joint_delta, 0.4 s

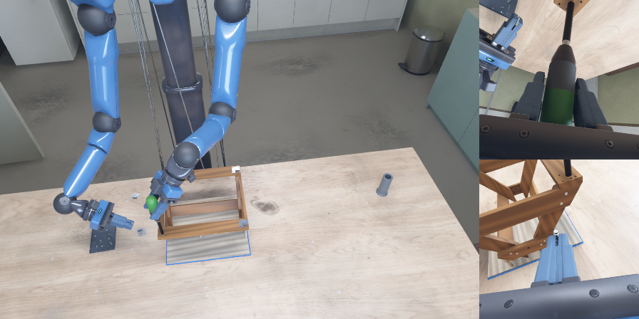R joints 29 13 62 62 -95 70, 496 -222 936, 24 87 -43, 97 -26 0, 2. L joints -24 20 94 26 -82 -36, 562 -108 1095, 27 -59 -76, 91 42 -1, 39. Torso joints 832. Base. Camera 1253 102 2051, -67 7 -74, 13 99 -3

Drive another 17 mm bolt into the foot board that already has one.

R500498503500499501498 L500502515498485507490 B500500500
